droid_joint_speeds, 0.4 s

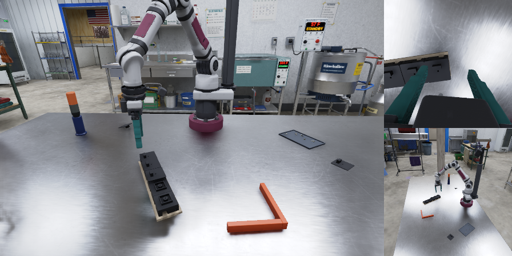R joints 30 35 101 -18 53 34, 345 -217 856, -5 -3 -100, -97 -25 6, 64. Camera 896 -5 1137, -91 -7 -40, -7 100 -1

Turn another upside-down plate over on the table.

[0.37, -0.40, 0.68, -0.41, -0.54, 0.70, 0.20]
